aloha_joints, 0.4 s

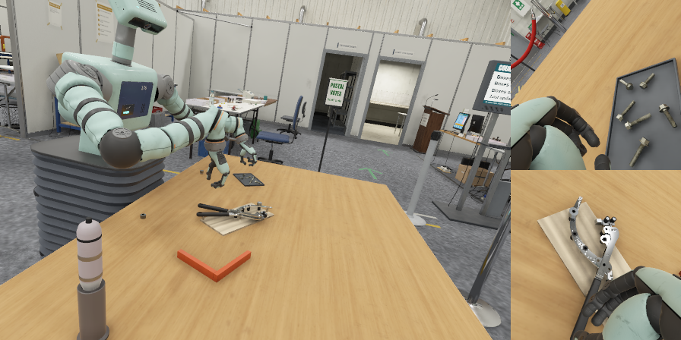R joints 65 43 -49 108 107 -123 129, 456 -94 112, -47 22 -86, 83 -23 -51, 15, tips 13 26 104, 19 53 105, 5 54 104. L joints 13 54 -5 114 68 -80 41, 478 343 48, 0 0 -100, -98 17 0, 4, tips 15 -27 90, 15 -52 92, 5 -36 63. Torso joints 205. Base. Camera 739 -945 449, -16 94 -30, 97 21 14
[0.232, 0.945, -0.090, 1.996, 1.184, -1.394, 0.709, 0.05, 0.015, -0.027, 0.090, 0.015, -0.052, 0.092, 0.005, -0.036, 0.063, 1.130, 0.756, -0.863, 1.889, 1.875, -2.142, 2.254, 0.18, 0.013, 0.026, 0.104, 0.019, 0.053, 0.105, 0.005, 0.054, 0.104, 0.205, 0.000, 0.000, 0.000]

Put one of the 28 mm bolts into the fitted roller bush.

[0.212, 0.891, -0.102, 2.043, 1.030, -1.490, 0.969, 0.06, 0.015, -0.027, 0.090, 0.015, -0.052, 0.092, 0.005, -0.036, 0.063, 1.117, 0.735, -0.825, 1.743, 2.014, -2.082, 2.326, 0.24, 0.012, 0.023, 0.104, 0.020, 0.056, 0.105, 0.005, 0.055, 0.105, 0.205, 0.000, 0.000, 0.000]
